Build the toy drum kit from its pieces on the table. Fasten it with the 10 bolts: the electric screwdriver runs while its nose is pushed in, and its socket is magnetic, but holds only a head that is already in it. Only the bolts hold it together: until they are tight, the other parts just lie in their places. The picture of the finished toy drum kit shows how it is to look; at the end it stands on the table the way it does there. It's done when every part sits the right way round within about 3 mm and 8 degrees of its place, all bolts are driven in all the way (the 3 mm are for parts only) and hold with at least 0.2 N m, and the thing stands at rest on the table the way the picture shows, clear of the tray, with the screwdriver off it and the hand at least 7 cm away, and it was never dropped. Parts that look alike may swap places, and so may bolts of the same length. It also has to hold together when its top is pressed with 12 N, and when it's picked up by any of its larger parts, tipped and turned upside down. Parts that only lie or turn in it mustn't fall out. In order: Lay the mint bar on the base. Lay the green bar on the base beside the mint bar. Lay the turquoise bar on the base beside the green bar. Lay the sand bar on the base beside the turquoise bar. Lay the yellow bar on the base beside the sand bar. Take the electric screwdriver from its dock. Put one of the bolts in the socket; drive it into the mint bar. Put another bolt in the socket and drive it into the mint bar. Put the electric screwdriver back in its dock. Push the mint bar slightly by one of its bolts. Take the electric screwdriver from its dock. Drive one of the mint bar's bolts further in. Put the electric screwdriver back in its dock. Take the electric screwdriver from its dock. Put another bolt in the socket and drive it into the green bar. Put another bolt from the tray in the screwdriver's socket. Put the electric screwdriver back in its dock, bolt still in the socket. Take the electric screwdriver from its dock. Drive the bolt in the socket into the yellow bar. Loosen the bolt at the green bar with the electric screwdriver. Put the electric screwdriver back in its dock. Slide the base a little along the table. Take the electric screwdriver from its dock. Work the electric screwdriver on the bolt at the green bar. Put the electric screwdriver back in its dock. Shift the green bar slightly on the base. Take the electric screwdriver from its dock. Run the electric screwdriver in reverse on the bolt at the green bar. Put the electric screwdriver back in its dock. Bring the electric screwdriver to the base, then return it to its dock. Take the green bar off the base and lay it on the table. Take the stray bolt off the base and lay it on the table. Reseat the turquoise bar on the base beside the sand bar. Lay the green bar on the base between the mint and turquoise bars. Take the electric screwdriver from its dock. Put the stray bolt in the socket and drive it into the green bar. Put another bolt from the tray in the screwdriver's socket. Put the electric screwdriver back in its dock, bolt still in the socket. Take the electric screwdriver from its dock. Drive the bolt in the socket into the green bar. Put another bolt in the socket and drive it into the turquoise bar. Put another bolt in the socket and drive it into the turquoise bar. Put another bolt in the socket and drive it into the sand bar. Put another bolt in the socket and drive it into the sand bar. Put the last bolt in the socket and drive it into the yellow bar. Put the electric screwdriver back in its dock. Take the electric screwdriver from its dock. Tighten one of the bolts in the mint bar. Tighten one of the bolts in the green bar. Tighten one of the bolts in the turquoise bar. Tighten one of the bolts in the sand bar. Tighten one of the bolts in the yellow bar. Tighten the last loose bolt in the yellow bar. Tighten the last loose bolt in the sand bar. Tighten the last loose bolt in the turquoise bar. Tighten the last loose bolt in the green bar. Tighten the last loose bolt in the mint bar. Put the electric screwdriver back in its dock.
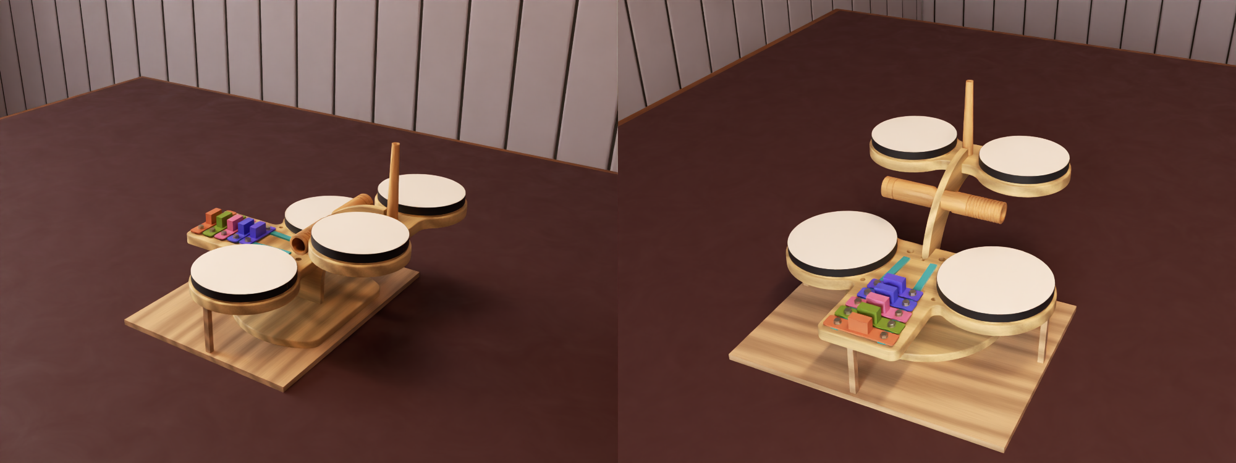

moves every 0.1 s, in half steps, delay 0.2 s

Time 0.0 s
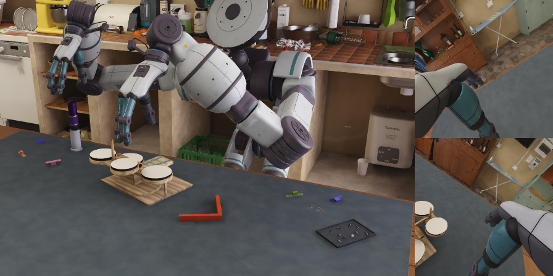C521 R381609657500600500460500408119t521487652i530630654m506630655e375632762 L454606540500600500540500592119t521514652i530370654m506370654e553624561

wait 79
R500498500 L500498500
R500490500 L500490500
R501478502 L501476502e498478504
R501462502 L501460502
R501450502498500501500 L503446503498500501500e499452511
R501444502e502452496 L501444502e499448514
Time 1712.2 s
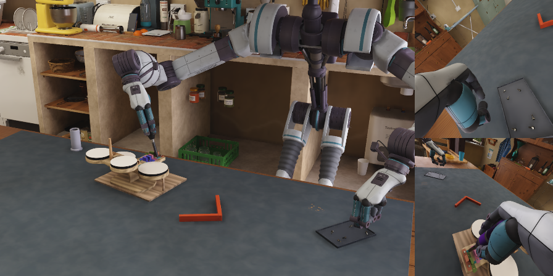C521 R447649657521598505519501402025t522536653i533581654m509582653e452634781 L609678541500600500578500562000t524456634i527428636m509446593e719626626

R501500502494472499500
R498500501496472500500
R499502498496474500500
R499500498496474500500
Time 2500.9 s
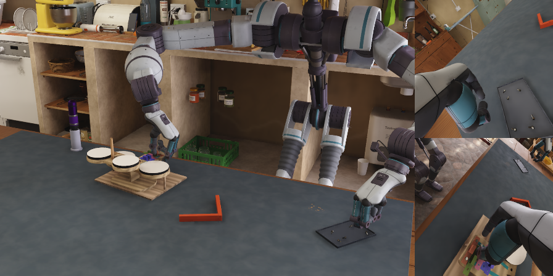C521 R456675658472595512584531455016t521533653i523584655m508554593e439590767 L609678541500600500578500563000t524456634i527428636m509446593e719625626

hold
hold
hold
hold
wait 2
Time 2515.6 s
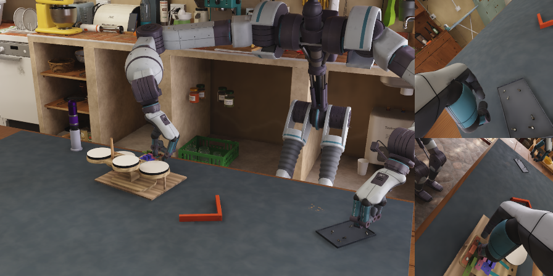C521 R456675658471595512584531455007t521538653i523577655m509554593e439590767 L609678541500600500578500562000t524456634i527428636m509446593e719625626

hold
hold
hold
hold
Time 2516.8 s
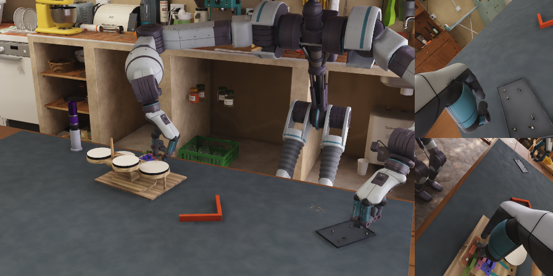C521 R456675658472595512584531455006t522539654i523576655m509554593e439590768 L609678541500600500578500563000t524456634i527428636m509446593e719625626

hold
hold
hold
hold
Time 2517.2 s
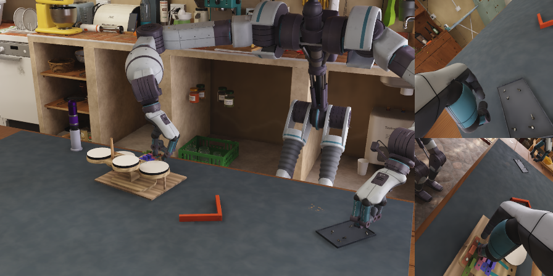C521 R456675658471595512584531455006t521539654i523576655m509554593e439590767 L609678541500600500578500563000t524456634i527428636m509446593e719625626

hold
hold
hold
hold
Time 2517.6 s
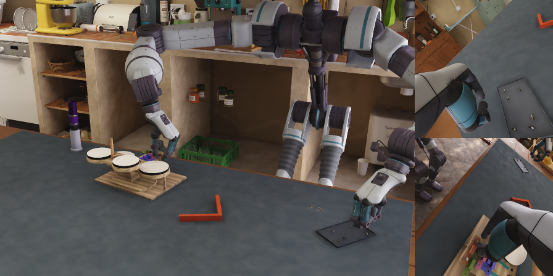C521 R456675658471595512584531455006t521538654i523576655m509554593e439590767 L609678541500600500578500562000t524456634i527428636m509446593e719625626

hold
hold
hold
hold
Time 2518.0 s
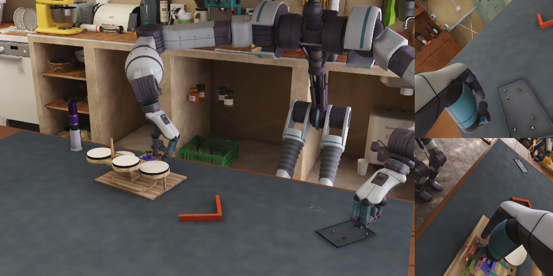C521 R456675658472595512584531455006t521539654i523576655m508554593e439590767 L609678541500600500578500563000t524456634i527428636m509446593e719625626

hold
Rt500502499
hold
hold
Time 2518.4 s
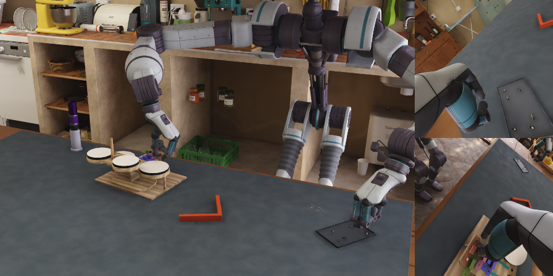C521 R456675658472595512584531455006t521539653i523576655m508554593e439590767 L609678541500600500578500563000t524456634i527428636m509446593e719625626

hold
Rt500501500
hold
hold
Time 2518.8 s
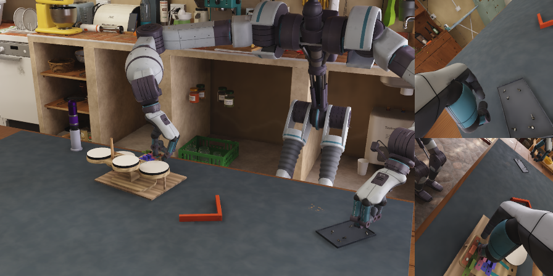C521 R456675658472595512584531455006t522539653i523576655m508554593e439590767 L609678541500600500578500563000t524456634i527428636m509446593e719625626

hold
hold
hold
hold
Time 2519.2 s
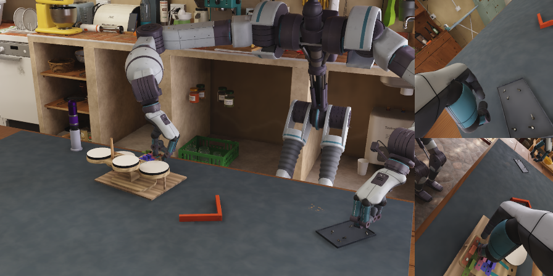C521 R456675658472595512584531455005t522540653i523576655m508554593e439590767 L609678541500600500578500563000t524456634i527428636m509446593e719625626

hold
hold
hold
hold
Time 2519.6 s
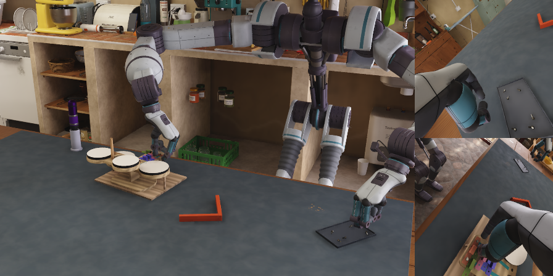C521 R456675658472595512584531455005t522540653i523576655m508554593e439590767 L609678541500600500578500563000t524456634i527428636m509446593e719625626

hold
hold
hold
hold
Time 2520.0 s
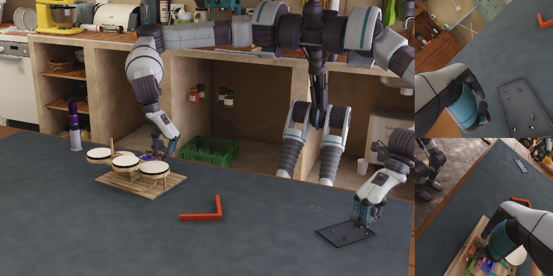C521 R456675658471595512584531455005t522540653i523576655m508554593e439590767 L609678541500600500578500563000t524456634i527428636m509446593e719625626

hold
hold
hold
Rt500500501i500501499
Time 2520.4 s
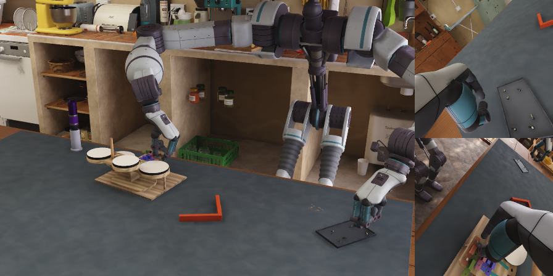C521 R456675658471595512584531455005t522539653i523576655m509554593e439590767 L609678541500600500578500563000t524456634i527428636m509446593e719625626

Rt500496500i500504499
R498504501t499500500i500501500
Rt500497500i500503500
Rt500497500i499504500
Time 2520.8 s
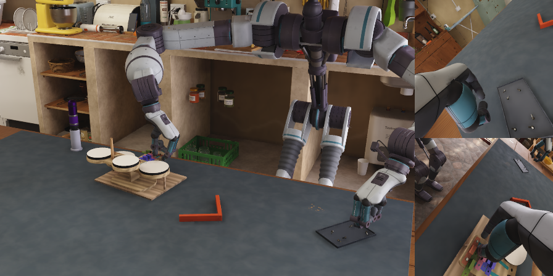C521 R456675658471595512584531455009t521537653i524579655m508554593e439590767 L609678541500600500578500563000t524456634i527428636m509446593e719625626

R500498500
hold
hold
hold
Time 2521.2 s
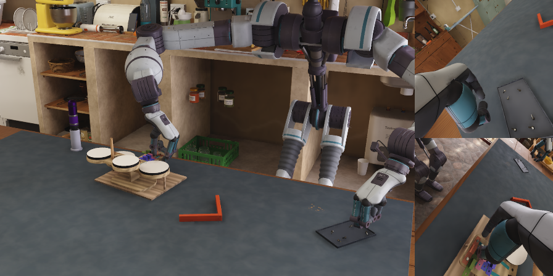C521 R456675658472595512584531455014t521534653i523582655m508554593e439590768 L609678541500600500578500563000t524456634i527428636m509446593e719625626

hold
hold
R499496498
R498492497
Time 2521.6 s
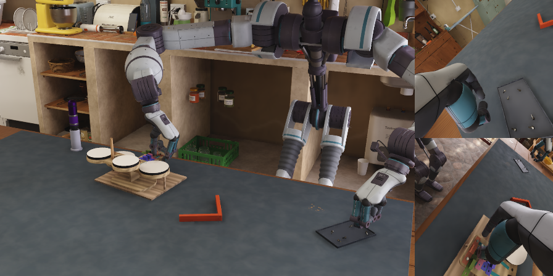C521 R456675658472595512584531455014t521534653i523583655m508554593e439590768 L609678541500600500578500563000t524456634i527428636m509446593e719625626

R497488495
R497484495e499490494
R497482495
R497480495
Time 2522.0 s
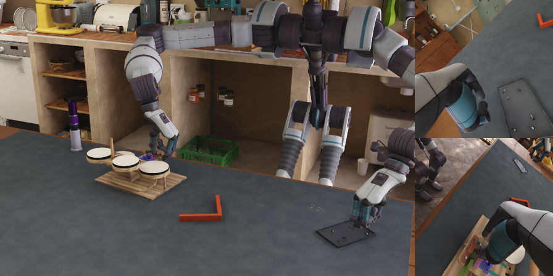C521 R455673657472595512584531455014t521534653i523583655m508554593e439589767 L609678541500600500578500563000t524456634i527428636m509446593e719625626

R498482497
R498486497
R499492498
hold
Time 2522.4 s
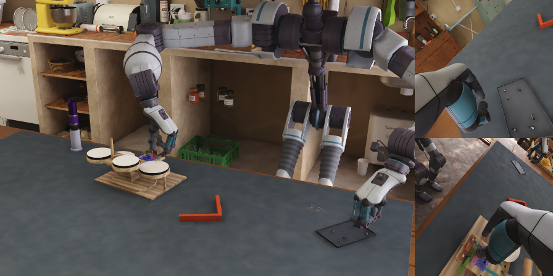C521 R455669656472595512584531455014t521534653i523583655m508554593e439588767 L609678541500600500578500563000t524456634i527428636m509446593e719625626

hold
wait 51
R500496500
R498490501
R496482500499502498500
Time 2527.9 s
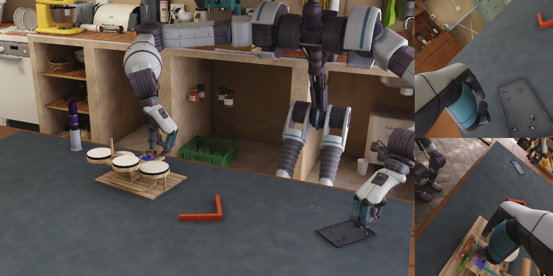C521 R454669656472595512584531455014t521534653i523583655m508554593e439588767 L609678541500600500578500563000t524456634i527428636m509446593e719625626

R488480503496504493500
R478482507494506487500
R467490511491510482500
R453496515489514479500
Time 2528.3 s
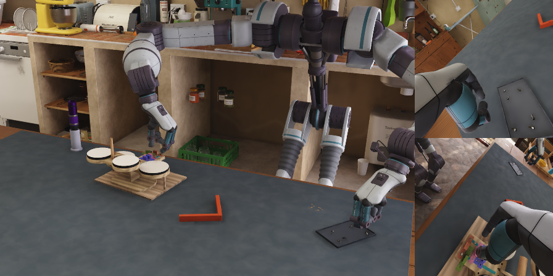C521 R452665657476597511584526452014t521534653i523583655m508554593e439587770 L609678540500600500578500562000t524456634i527428636m509446593e719625626

R447500517487516475500
R447500514485516476500
R457500510488514481500
R472500508493508488500
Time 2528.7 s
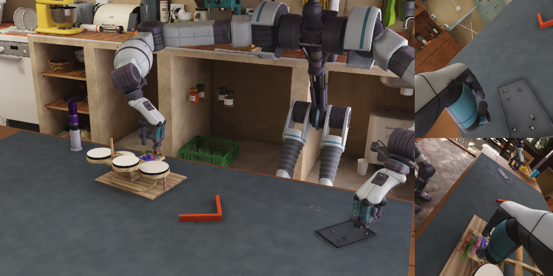C521 R444664659491600505582510443014t521534653i523583655m508554593e439588777 L609678541500600500578500562000t524456634i527428636m509446593e719625626

R486502504496504493500
hold
hold
R500500500500500500500
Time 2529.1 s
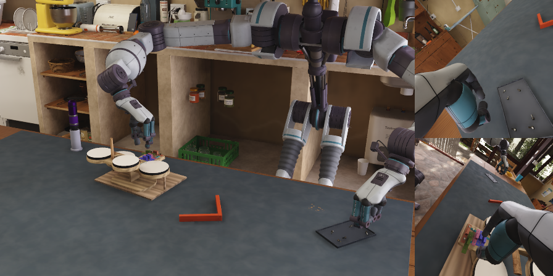C521 R439665660500600500579500438014t521534653i523583655m508554593e440589780 L609678541500600500578500563000t524456634i527428636m509446593e719625626

hold
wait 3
Ri500501500
Rt500493502i499509502
Rt500477503i499525503
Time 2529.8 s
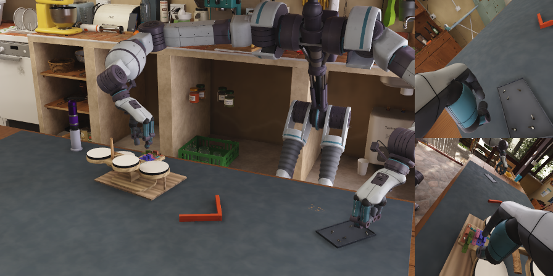C521 R439665660500600500579500438014t521534653i523583655m508554593e440589780 L609678541500600500578500562000t524456634i527428636m509446593e719625626

Rt500463500i499536499
Rt500463497i500535496
Rt500474496
hold
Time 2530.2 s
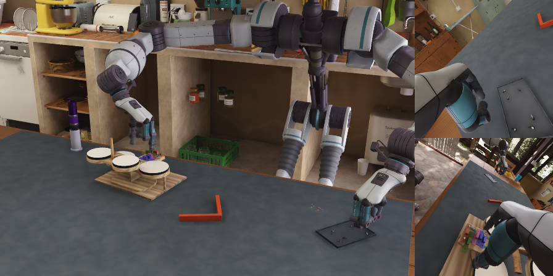C521 R439665660500600500579500438075t521494654i522624654m508554593e440589780 L609678541500600500578500562000t524456634i527428636m509446593e719625626

hold
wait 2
Rt500506502i499493502
Rt500509502i499489502
R502502499t500512501i500487501
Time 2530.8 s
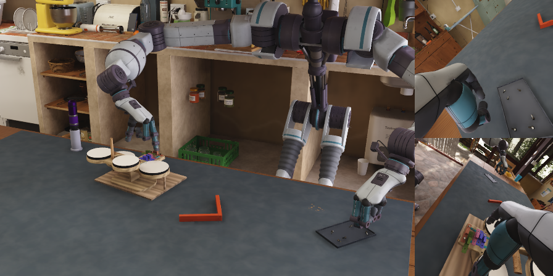C521 R439665660500600500579500438085t521486652i522629653m508554593e440589780 L609678541500600500578500562000t524456634i527428636m509446593e719625626

Rt500511500i500488500
Rt500509499i500490500
Rt500509500i500490500
Rt500510500i500490494
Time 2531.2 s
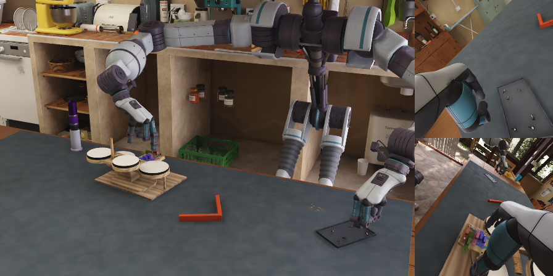C521 R439665660500600500579500438062t521501653i521612654m508554593e440589780 L609678541500600500578500563000t524456634i527428636m509446593e719625626

Rt500509497i501489488
Rt501510490i503491484
Rt502510484i503492487
Rt502508484i502491493
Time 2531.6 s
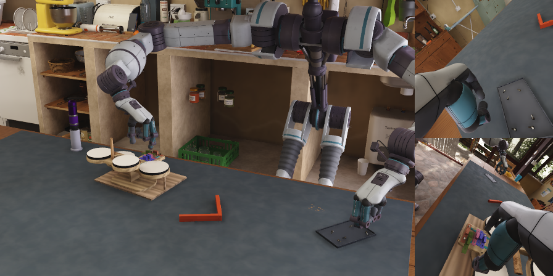C521 R439665660500600500579500438042t522513652i522597645m508554593e440589780 L609678541500600500578500563000t524456634i527428636m509446593e719625626

Rt501507490i501491498
Rt501508495i501494499
Rt500510499i501495500
Rt500508499i500496500
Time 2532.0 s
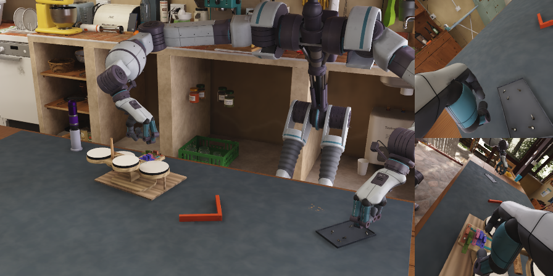C521 R439665660500600500579500438025t524525634i525586635m508554593e440589780 L609678541500600500578500562000t524456634i527428636m509446593e719625626

Rt500504500i500497500
hold
Rt500501500
Rt500502500
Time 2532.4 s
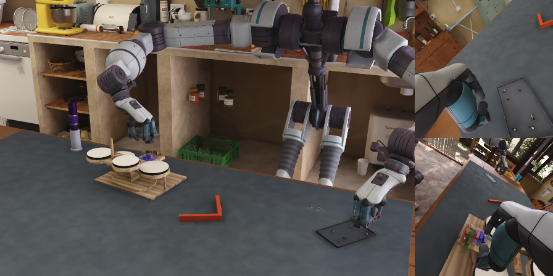C521 R439665660500600500579500438013t524534633i526581635m508554593e440589780 L609678541500600500578500563000t524456634i527428636m509446593e719625626

Rt500499499i500498499
Rt501502499i501495499m500500498
R499500498t500505498i501493498m500499496
R499502498t501506498i501494498
R499504498t499500501i499504501m500500502
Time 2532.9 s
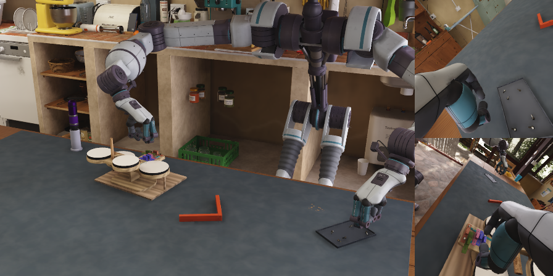C521 R439665660500600500579500438006t525538632i527575634m508554590e440589779 L609678541500600500578500563000t524456634i527428636m509446593e719625626

R502506499
R502508499
R500508500m500501501
R498506501t500499500e498494497
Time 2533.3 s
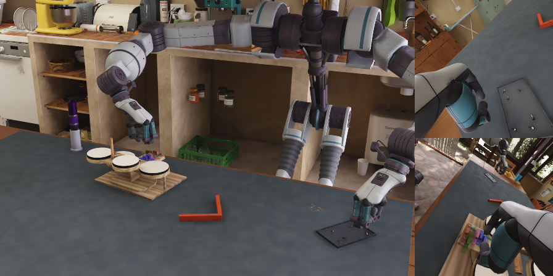C521 R439666660500600500579500438010t524537633i526580635m508554592e440589779 L609678541500600500578500562000t524456634i527428636m509446593e719625626

R498506501
R500504500
R502504499
hold
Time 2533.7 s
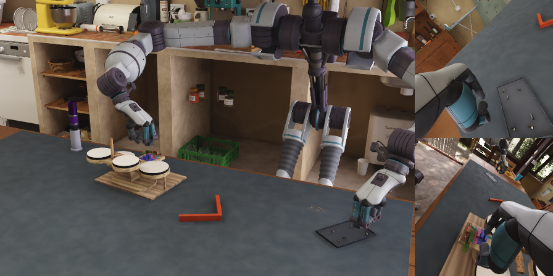C521 R439667660500600500579500438011t524536633i526580635m509554593e440589779 L609678540500600500578500563000t524456634i527428636m509446593e719626626

hold
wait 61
R501502502
R503506505
R507512512
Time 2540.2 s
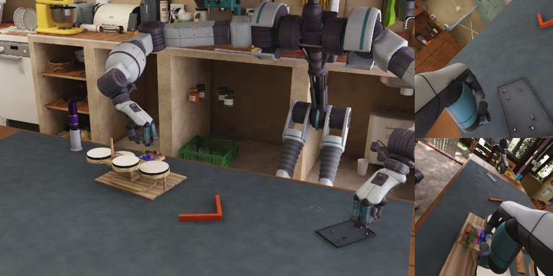C521 R439668660500600500579500438011t524536633i526580635m509554593e440589779 L609678541500600500578500562000t524456634i527428636m509446593e719625626

R514518519
R515522521
R512522516
R508520509
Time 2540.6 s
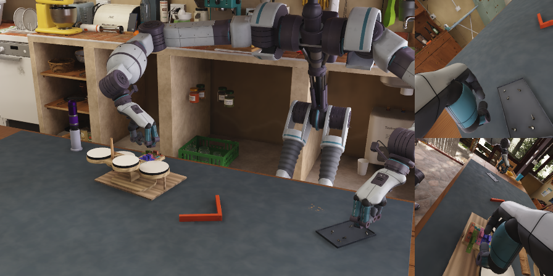C521 R442671663500600500579500438011t524536633i526580635m509554593e440589782 L609678541500600500578500562000t524456634i527428636m509446593e719625626

R504520502
R502520499
R502520499
R503518501
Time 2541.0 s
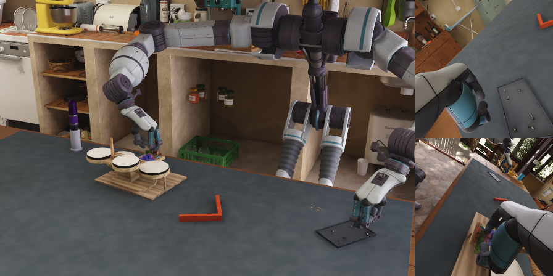C521 R443675664500600500579500438011t524536633i526580635m509554593e440590782 L609678541500600500578500563000t524456634i527428636m509446593e719625626

R501514502
hold
R500502500
hold
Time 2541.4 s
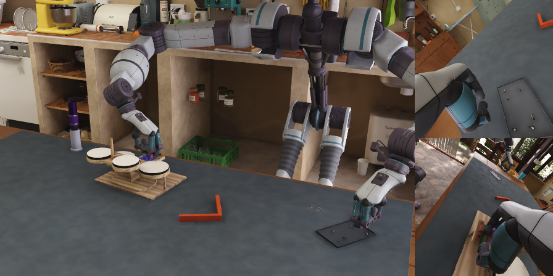C521 R443678664500600500579500438011t524536633i526580635m509554593e440591782 L609678541500600500578500563000t524456634i527428636m509446593e719625626

hold
hold
hold
hold
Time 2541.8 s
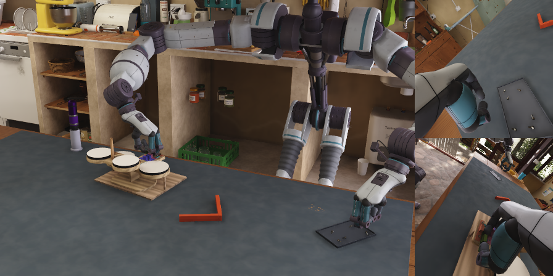C521 R443678664500600500579500438011t524536633i526580635m509554593e440591782 L609678541500600500578500562000t524456634i527428636m509446593e719625626

hold
Rt500501500i500499500
hold
R500498500t500503499i500498499m500500497
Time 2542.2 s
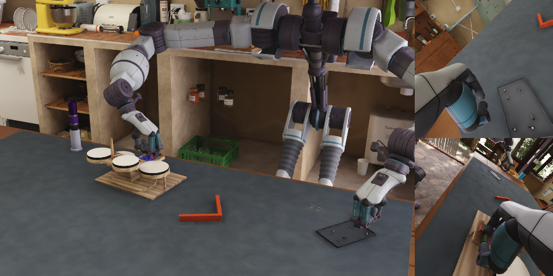C521 R443678664500600500579500438011t524536633i526580635m509554593e440591782 L609678541500600500578500562000t524456634i527428636m509446593e719625626

Ri500498499m500499496
Rm500500496
R500502500i500499500m500500496
Ri500499500m500500496
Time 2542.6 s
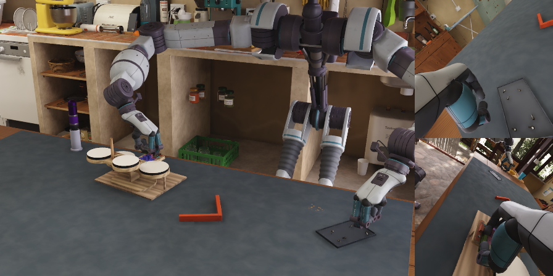C521 R443678664500600500579500438007t524539632i526578634m509554589e440591782 L609678541500600500578500562000t524456634i527428636m509446593e719625626

R500500500t500501500m500500496
Ri500499500
Rt500501500i500499500m500501498
Rt500501500i500499500
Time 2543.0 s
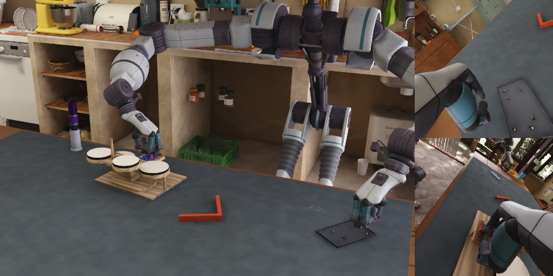C521 R443678664500600500579500438006t524540632i526577634m509554584e440591782 L609678541500600500578500563000t524456634i527428636m509446593e719625626

R498500501t500502500i500499500
R498500504i500499500
R498500504
Ri500499500
hold
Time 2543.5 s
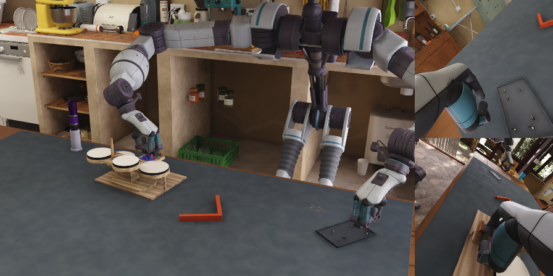C521 R443678665500600500579500438004t524541632i527576634m509555583e440591782 L609678541500600500578500562000t524456634i527428636m509446593e719625626

Rt500501500i500499500
Ri500499500
Rt500502500
Ri500498500
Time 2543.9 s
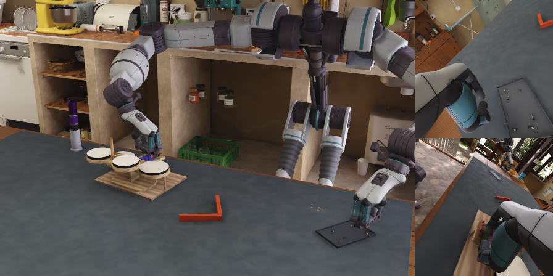C521 R443678665500600500579500438003t524541632i527575634m509555583e440591782 L609678541500600500578500563000t524456634i527428636m509446593e719625626

hold
hold
Rt500502500
hold
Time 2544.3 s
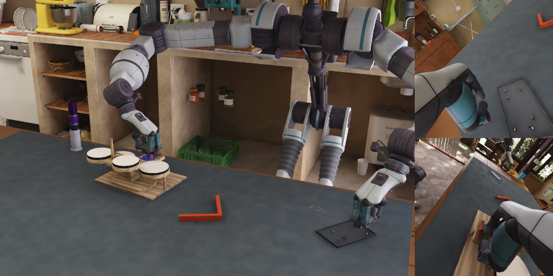C521 R443678665500600500579500438002t524542633i527575635m509555583e440591782 L609678541500600500578500562000t524456634i527428636m509446593e719625626

Ri500498499
Rt501502499
R500500500
R500496500
R500490500
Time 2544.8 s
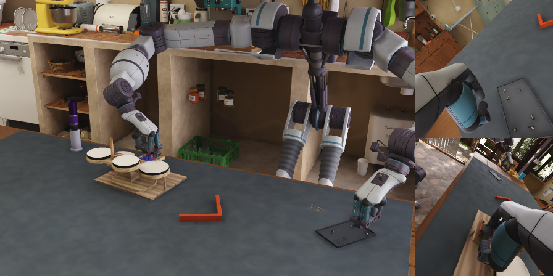C521 R443678665500600500579500438002t524542633i527575635m509555583e440591782 L609678541500600500578500562000t524456634i527428636m509446593e719625626

R500484500
R499482498t500502499
R499486498
R500492500
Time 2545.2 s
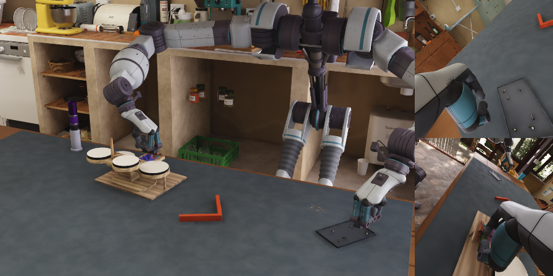C521 R443676665500600500579500438002t524543633i527575635m509555583e440590783 L609678541500600500578500562000t524456634i527428636m509446593e719625626

hold
hold
hold
hold
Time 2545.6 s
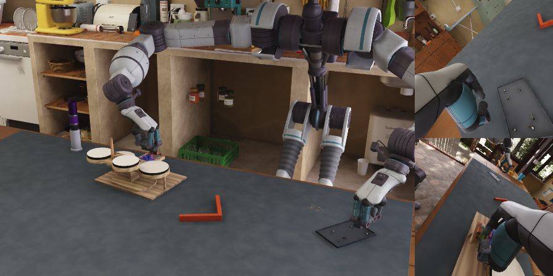C521 R443674665500600500579500438002t524543633i527575635m509555583e440590783 L609678541500600500578500562000t524456634i527428636m509446593e719625626

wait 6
R500498500
R499494498
R501492497
R507490493
R519490488
R530490479
